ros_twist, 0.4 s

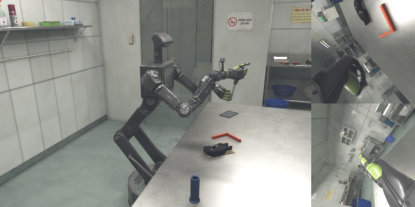R 599 26 455, 20 96 19, 97 -17 -18, 0, tips 65 95 80, 22 52 78, 5 50 77, -12 48 76, -29 50 75. L 557 6 246, 91 28 -30, -22 95 22, 0, tips 18 -41 106, 20 -54 108, 7 -44 63, -11 -43 56, -22 -42 51. Base. Camera 687 -1775 749, -35 89 -30, 93 36 -2

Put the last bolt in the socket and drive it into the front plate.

right_twist: {linear: {x: 0.000, y: 0.000, z: 0.000}, angular: {x: 0.00, y: 0.00, z: 0.00}}
right_gripper: {position: 0.000}
right_thumb: {thumb_x: 0.000, thumb_y: 0.000, thumb_z: 0.000}
right_index: {index_x: 0.000, index_y: 0.000, index_z: 0.000}
right_middle: {middle_x: 0.000, middle_y: 0.000, middle_z: 0.000}
right_ring: {ring_x: 0.000, ring_y: 0.000, ring_z: 0.000}
right_little: {little_x: 0.000, little_y: 0.000, little_z: 0.000}
left_twist: {linear: {x: 0.000, y: -0.001, z: -0.002}, angular: {x: 0.00, y: 0.00, z: 0.00}}
left_gripper: {position: 0.000}
left_thumb: {thumb_x: -0.004, thumb_y: 0.038, thumb_z: 0.020}
left_index: {index_x: -0.007, index_y: -0.040, index_z: 0.023}
left_middle: {middle_x: 0.000, middle_y: 0.000, middle_z: 0.000}
left_ring: {ring_x: 0.000, ring_y: 0.000, ring_z: 0.000}
left_little: {little_x: 0.000, little_y: 0.000, little_z: 0.000}
cmd_vel: {linear: {x: 0.000, y: 0.000}, angular: {z: 0.000}}
